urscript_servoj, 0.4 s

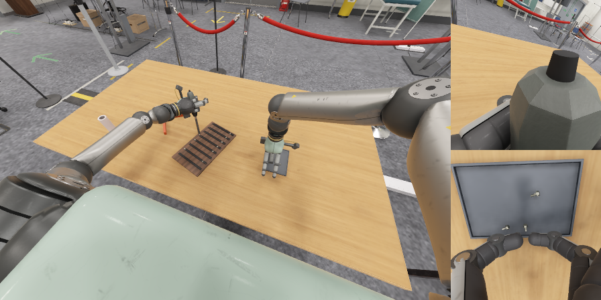R joints 99 1 -127 77 -63 14 -18, 561 -45 23, 1 -13 -99, -100 -7 0, 5, tips 0 -13 129, 23 102 129, 0 11 130, -23 102 129. L joints 9 54 -14 93 -18 9 160, 692 349 157, 87 -47 -16, -40 -86 32, 0, tips 0 4 140, 23 33 49, 0 18 74, -23 33 49. Torso joints 685. Base. Head 20 55. Camera 123 28 640, 54 20 -82, 35 -94 0
servoj([1.7236, 0.0131, -2.2141, 1.3420, -1.0929, 0.2506, -0.3065]) # right
rq_move(244) # right
set_thumb([0.000, -0.013, 0.129]) # right
set_index([0.023, 0.102, 0.129]) # right
set_middle([0.000, 0.011, 0.130]) # right
set_ring([-0.023, 0.102, 0.129]) # right
servoj([0.1658, 0.9352, -0.2445, 1.6202, -0.3101, 0.1561, 2.7933]) # left
rq_move(255) # left
set_thumb([0.000, 0.004, 0.140]) # left
set_index([0.023, 0.033, 0.049]) # left
set_middle([0.000, 0.018, 0.074]) # left
set_ring([-0.023, 0.033, 0.049]) # left
set_torso([0.685])
set_base([0.000, 0.000, 0.0000])
set_head([0.3540, 0.9589])

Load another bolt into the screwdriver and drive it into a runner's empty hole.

servoj([1.7106, 0.0140, -2.2195, 1.3388, -1.0849, 0.2402, -0.3072]) # right
set_thumb([0.000, -0.012, 0.129]) # right
set_index([0.023, 0.102, 0.130]) # right
set_ring([-0.023, 0.102, 0.130]) # right
servoj([0.1678, 0.9389, -0.2447, 1.6236, -0.3157, 0.1499, 2.7983]) # left
set_thumb([0.000, -0.003, 0.137]) # left
set_index([0.018, -0.012, 0.021]) # left
set_middle([0.005, -0.011, 0.021]) # left
set_ring([-0.018, -0.014, 0.020]) # left
set_base([0.000, 0.000, 0.0001])
